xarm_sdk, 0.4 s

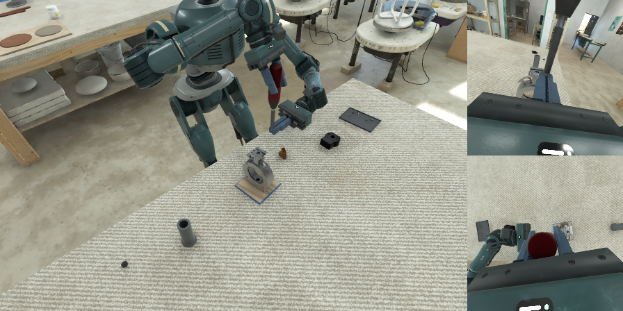R 499 -107 381, 49 8 -87, 16 -99 0, 35. L 489 -100 207, 0 -99 -11, -100 0 0, 2. Base. Camera 973 -618 836, -56 40 -73, 63 78 -5
right.set_servo_cartesian([499.5, -107.2, 380.6, 179.8, -29.7, 9.5])
right.set_gripper_position(270)
left.set_servo_cartesian([488.8, -100.4, 207.5, -177.7, -83.7, -92.4])
left.set_gripper_position(19)
base.move(0.0, 0.0, 0.0)

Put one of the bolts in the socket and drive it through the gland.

right.set_servo_cartesian([499.4, -106.4, 375.7, 179.9, -29.6, 9.5])
right.set_gripper_position(4)
left.set_servo_cartesian([488.0, -100.8, 209.2, -177.2, -84.1, -92.8])
left.set_gripper_position(26)
base.move(0.0, -0.1, 0.0)
